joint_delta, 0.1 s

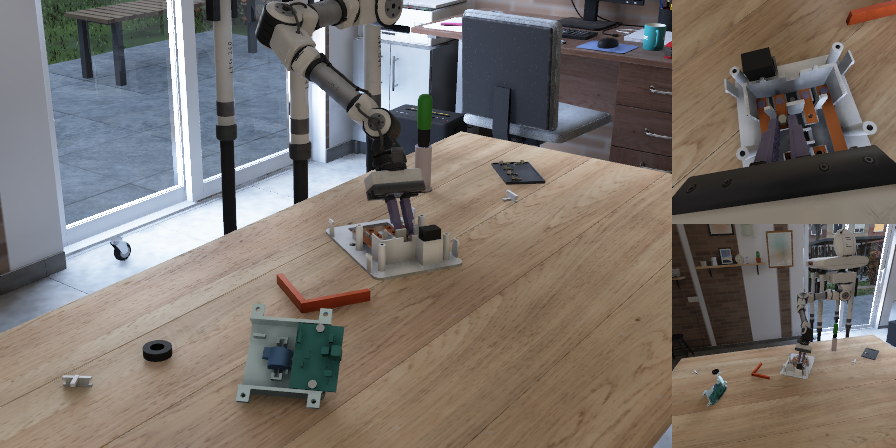R joints 96 92 -116 93 57 -35 49, 668 -489 43, 51 -34 -79, -50 -86 5, 13. Torso joints 665. Base. Camera 1671 -1985 779, -57 73 -37, 79 62 0

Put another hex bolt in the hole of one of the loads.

R499495499497495501501487 B500500500
